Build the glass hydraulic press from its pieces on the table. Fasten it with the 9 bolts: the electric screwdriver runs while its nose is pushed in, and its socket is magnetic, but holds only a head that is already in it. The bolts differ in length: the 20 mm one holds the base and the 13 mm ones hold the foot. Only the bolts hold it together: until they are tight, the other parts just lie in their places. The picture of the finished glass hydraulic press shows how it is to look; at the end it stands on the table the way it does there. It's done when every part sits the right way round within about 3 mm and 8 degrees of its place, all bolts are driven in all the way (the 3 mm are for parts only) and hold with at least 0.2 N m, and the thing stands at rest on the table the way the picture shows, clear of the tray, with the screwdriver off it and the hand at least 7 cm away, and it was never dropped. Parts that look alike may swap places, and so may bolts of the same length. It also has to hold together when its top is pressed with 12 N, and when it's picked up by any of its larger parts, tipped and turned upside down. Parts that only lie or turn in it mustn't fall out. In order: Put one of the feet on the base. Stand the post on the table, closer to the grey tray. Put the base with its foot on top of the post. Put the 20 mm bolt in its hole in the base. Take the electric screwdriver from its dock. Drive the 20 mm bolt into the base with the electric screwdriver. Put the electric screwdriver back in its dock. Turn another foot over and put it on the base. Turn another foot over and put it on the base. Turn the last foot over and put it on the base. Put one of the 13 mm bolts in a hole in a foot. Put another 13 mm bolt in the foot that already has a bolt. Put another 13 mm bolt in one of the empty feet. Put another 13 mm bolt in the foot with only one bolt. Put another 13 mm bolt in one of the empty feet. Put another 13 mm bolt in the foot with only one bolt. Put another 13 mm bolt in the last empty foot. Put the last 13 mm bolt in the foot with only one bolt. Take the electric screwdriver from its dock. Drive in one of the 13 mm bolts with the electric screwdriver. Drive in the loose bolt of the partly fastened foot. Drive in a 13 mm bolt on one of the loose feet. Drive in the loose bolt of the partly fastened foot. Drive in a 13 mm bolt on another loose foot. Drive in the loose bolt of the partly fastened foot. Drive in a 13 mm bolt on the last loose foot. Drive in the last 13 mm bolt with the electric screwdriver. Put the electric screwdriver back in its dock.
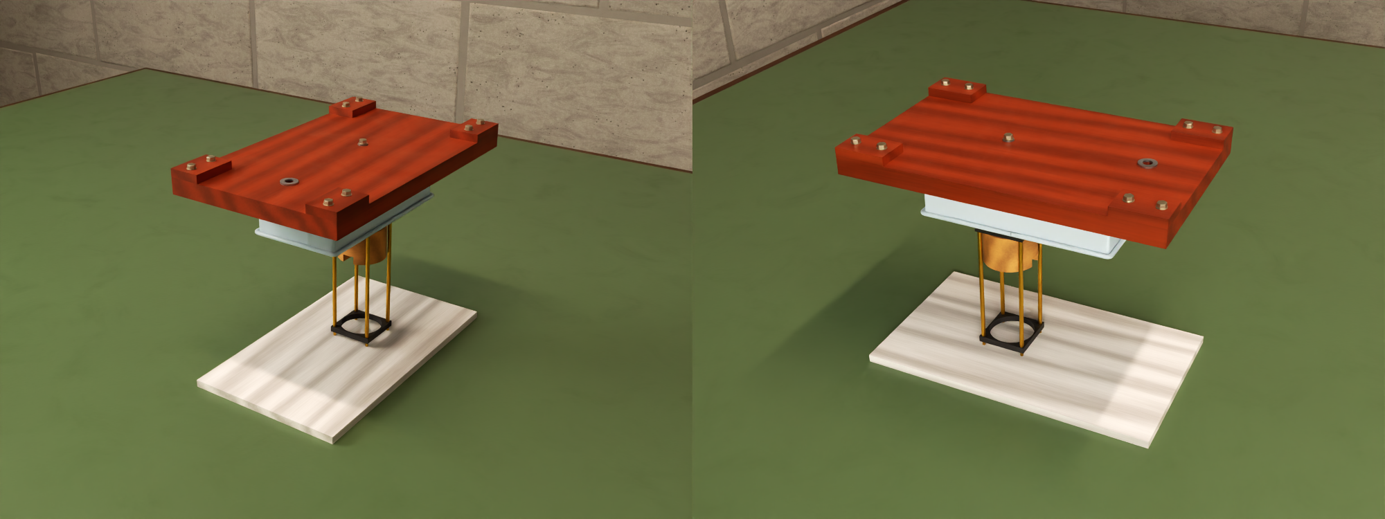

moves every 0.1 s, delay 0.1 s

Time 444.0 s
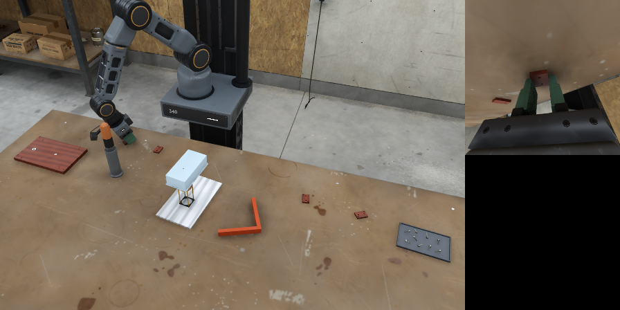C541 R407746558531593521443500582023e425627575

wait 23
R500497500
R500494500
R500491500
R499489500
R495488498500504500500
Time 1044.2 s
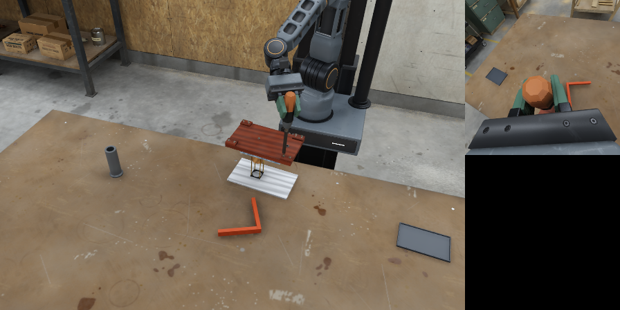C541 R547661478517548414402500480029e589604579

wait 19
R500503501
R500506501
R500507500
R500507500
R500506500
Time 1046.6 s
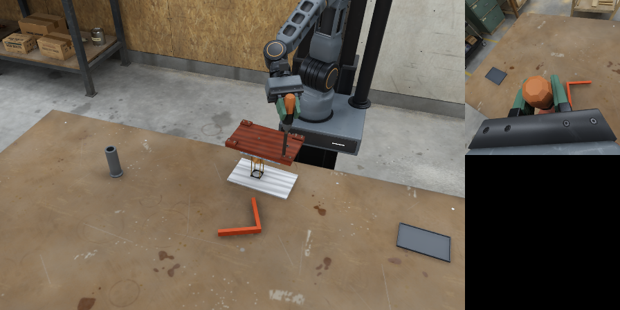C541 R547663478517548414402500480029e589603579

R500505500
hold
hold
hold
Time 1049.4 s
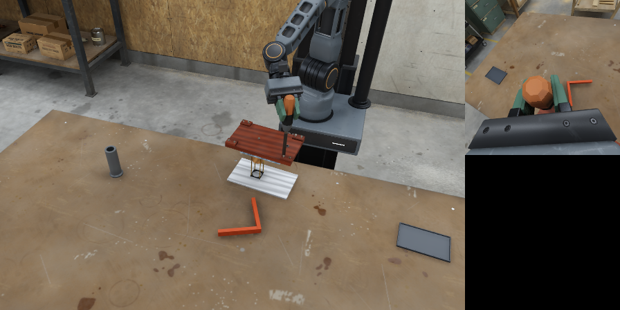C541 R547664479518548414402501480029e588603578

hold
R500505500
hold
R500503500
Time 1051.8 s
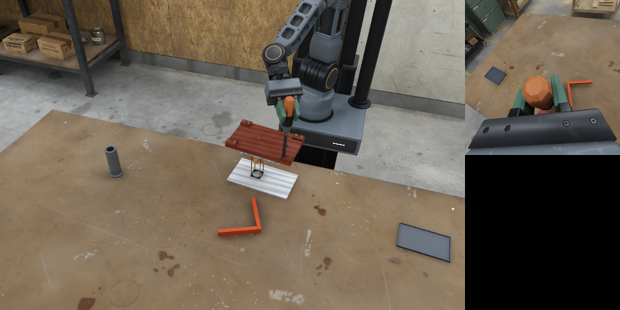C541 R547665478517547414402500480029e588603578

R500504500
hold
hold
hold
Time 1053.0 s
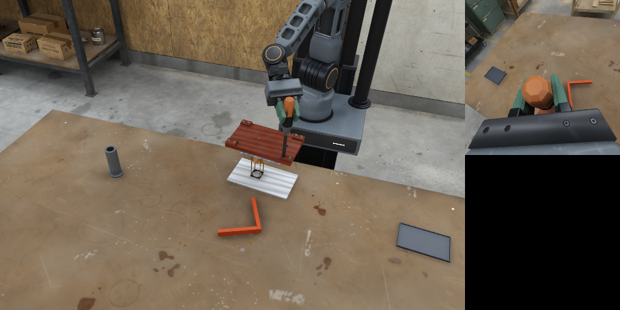C541 R547666478517548414402500480029e588603578

R500504500
hold
hold
hold
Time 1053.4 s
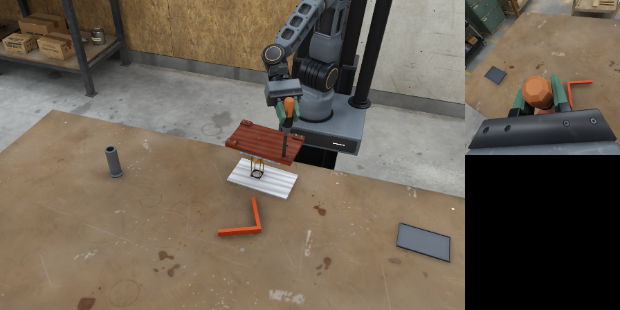C541 R547666478518548414402500480029e588603577

hold
hold
hold
hold
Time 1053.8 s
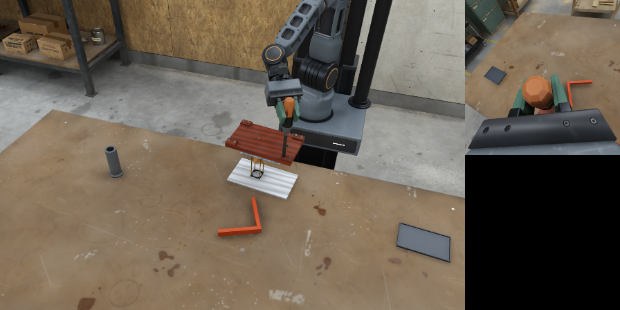C541 R547666478517548414402500480029e588603577

hold
R500502500501498500500
R501500501501495500500
R501497501501495500500
R501495501
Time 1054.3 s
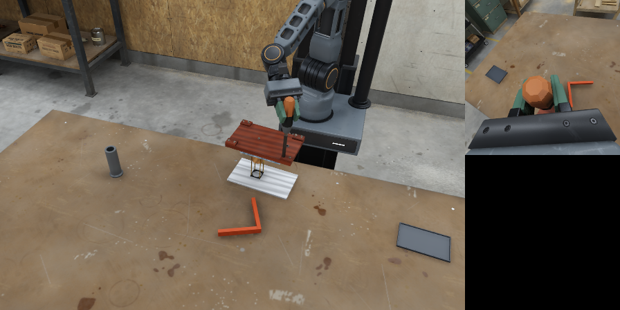C541 R547665478520548415403500477029e587603577

R501492500
R501488499
R504489498
R508494496
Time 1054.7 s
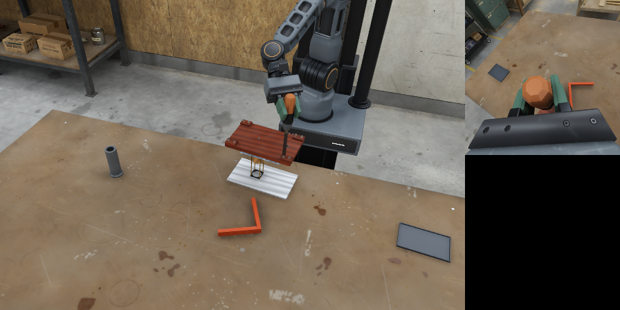C541 R547662478522549415403500475029e588603578

R510497495
R508500496
R505501498
hold
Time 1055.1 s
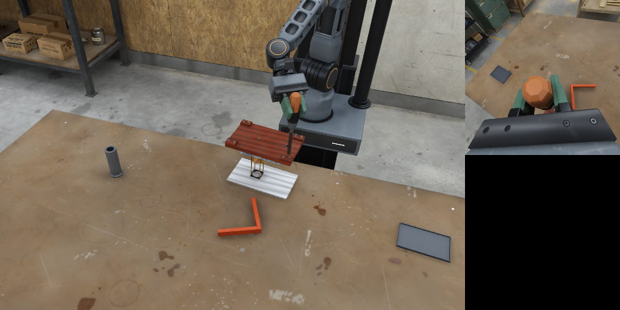C541 R551661476522549415403500475029e589603579

hold
hold
hold
hold
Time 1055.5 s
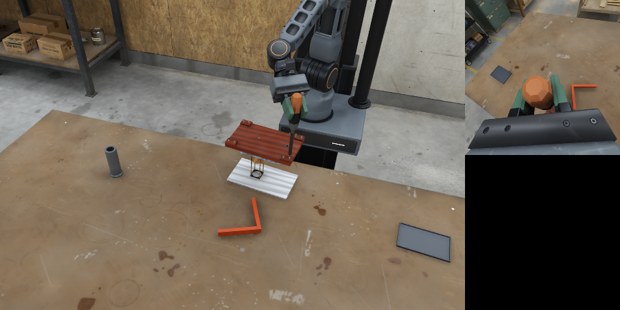C541 R551661476522548415403500475029e589603579

hold
hold
hold
hold
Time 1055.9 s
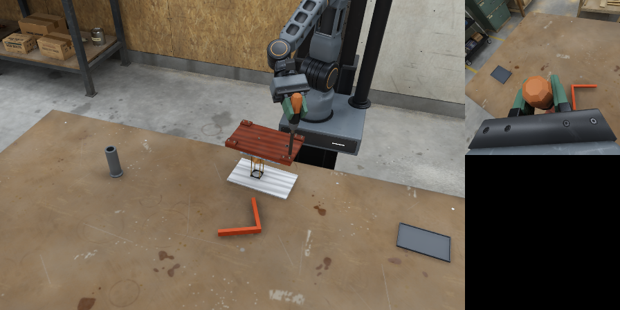C541 R551661476522549415403500475029e589603579

hold
hold
hold
hold
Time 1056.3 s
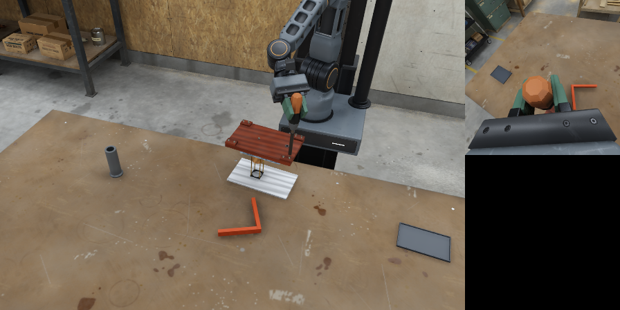C541 R551661476522549415403500475029e589603579

hold
hold
hold
hold
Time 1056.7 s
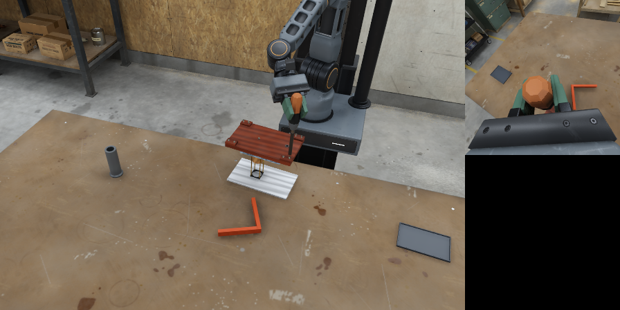C541 R551661476522549415403500475029e589603579

hold
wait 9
R500502499
R500506498
R500508498
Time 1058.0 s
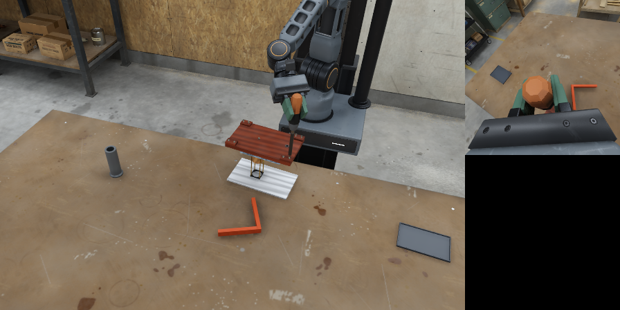C541 R551662476522549415403500475029e589603579

R500507500
R500505501
R500505500
hold
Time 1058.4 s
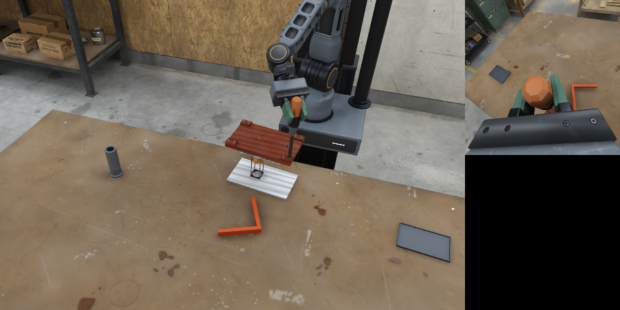C541 R551664476522548415403500475029e588603578

hold
hold
hold
hold
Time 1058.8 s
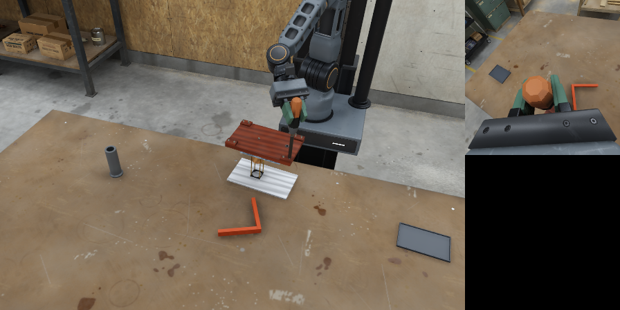C541 R551664476522549415403500475029e587603578

R500503500
hold
hold
hold
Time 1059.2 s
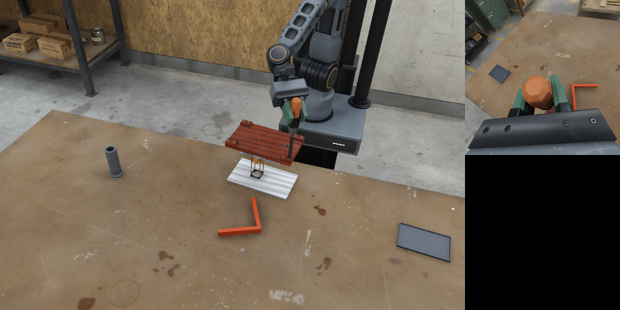C541 R551665476522548415403500475029e587603578

hold
hold
hold
hold
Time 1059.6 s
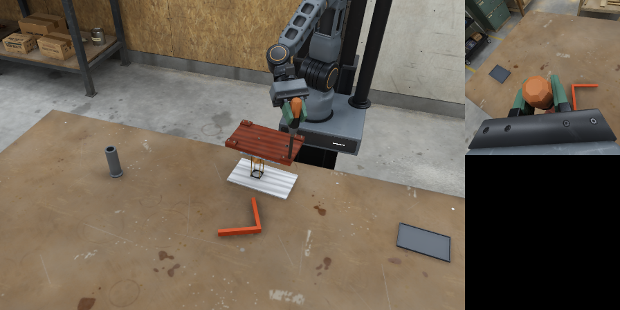C541 R551665476522548415403500475029e587603578

hold
hold
R500503499
hold
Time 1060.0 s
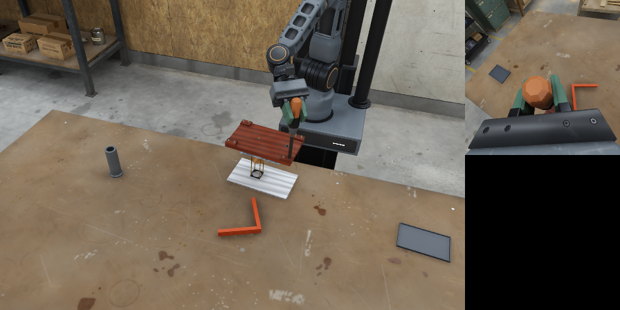C541 R551665476522548415403500475029e587603578

hold
hold
R500503500
hold
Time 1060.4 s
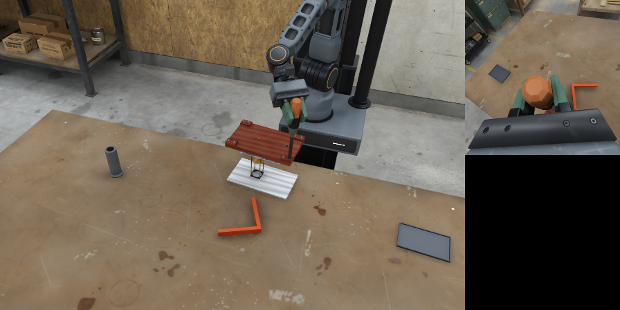C541 R551665476522549415403500475029e587603577

hold
hold
R500503499
hold
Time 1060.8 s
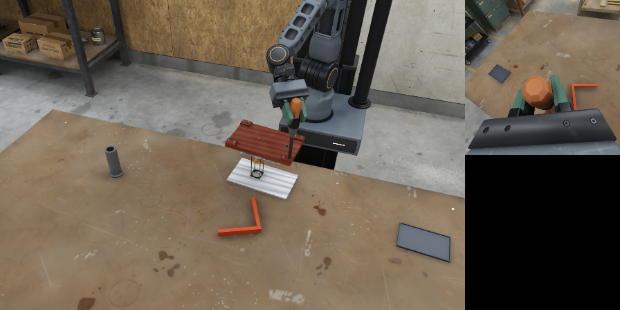C541 R551665476522548415403500475029e587603577

R500503500
R500503500
hold
hold
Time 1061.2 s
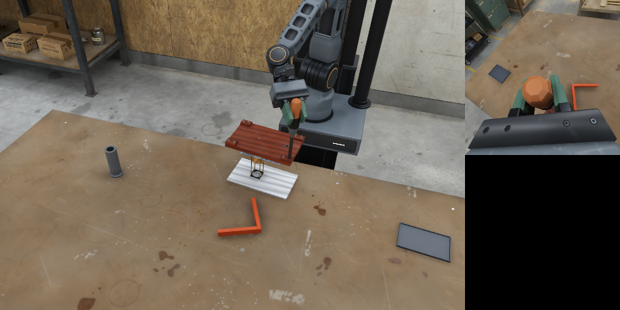C541 R551665476522548415403500475029e587603577

hold
R500504499
hold
R500503500
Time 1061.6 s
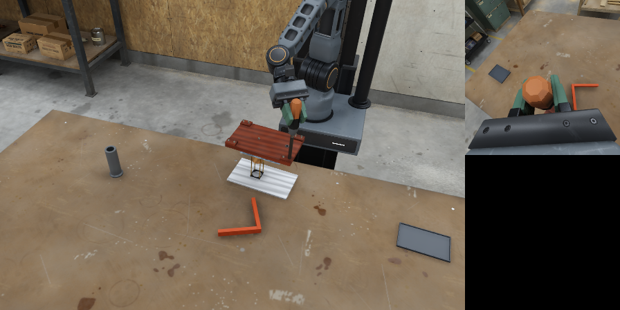C541 R551666476522549415403500475029e587603577

hold
hold
R500503499
hold
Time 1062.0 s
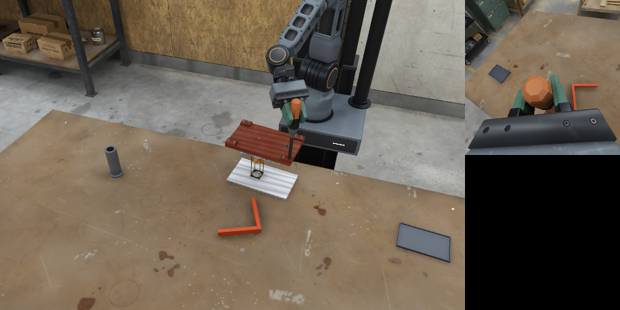C541 R551666476522548415403500475029e587603577

R500504499
hold
R500503500
hold
